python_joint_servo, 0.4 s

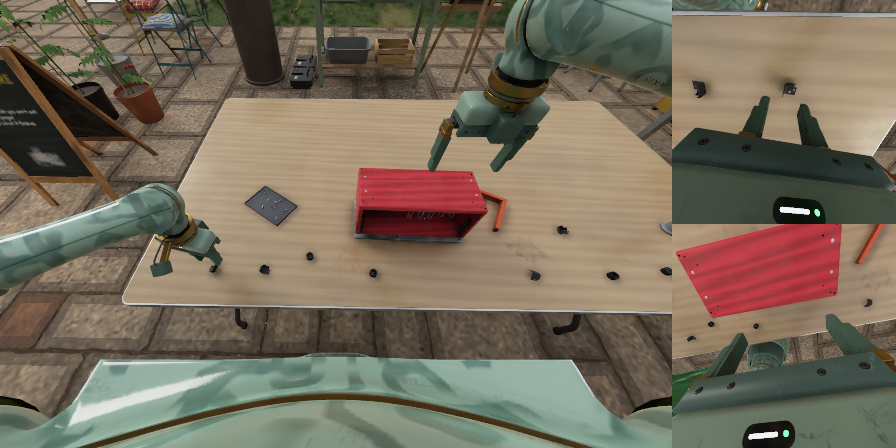R joints 105 51 -88 108 136 -118 97, 465 -242 293, 0 0 -100, 0 -100 0, 110. L joints 47 65 -65 116 92 -96 64, 381 326 56, -1 1 -100, 24 97 1, 40. Torso joints 322. Base. Head 0 57. Camera 142 0 584, 54 0 -84, 0 -100 0
right.servo_j([1.827, 0.892, -1.533, 1.881, 2.381, -2.063, 1.692])
right.gripper.move(0.110)
left.servo_j([0.824, 1.143, -1.127, 2.019, 1.604, -1.673, 1.109])
left.gripper.move(0.040)
torso.move(0.322)
base.move(0.000, 0.000, 0.000)
head.move(0.000, 0.996)

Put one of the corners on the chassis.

left.servo_j([0.929, 1.023, -1.236, 1.992, 1.715, -2.005, 0.985])
left.gripper.move(0.044)
